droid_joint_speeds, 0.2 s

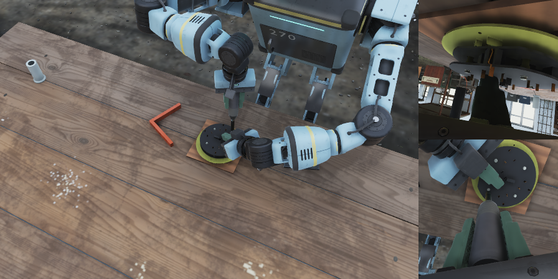R joints 129 28 -88 110 -81 93 53, 446 -84 199, 0 0 -100, 48 -88 0, 31. L joints 100 13 -88 72 127 -61 100, 472 -95 53, -41 -71 -56, 87 -50 0, 0. Torso joints 366. Base. Camera 1141 199 1068, -51 -27 -82, -44 90 -3

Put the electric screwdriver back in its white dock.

[0.02, 0.00, 0.02, -0.02, 0.03, 0.03, -0.02, 1.00, 0.00, 0.00, 0.00, 0.00, 0.00, 0.00, 0.00, 1.00, 0.000, 0.000, 0.000, 0.00]
